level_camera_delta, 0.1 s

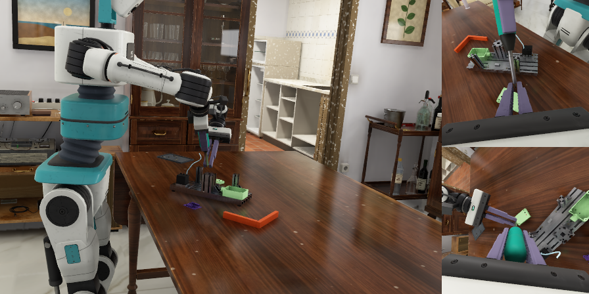R -36 353 1672, 12 80 59, 10 58 -81, 37. L -18 453 1761, -13 71 -69, -98 0 18, 11. Base. Camera 1292, 2 21 98, 100 -7 0

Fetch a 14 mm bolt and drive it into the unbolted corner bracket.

R500498500500500500464 L499500501500500500506 B500500500
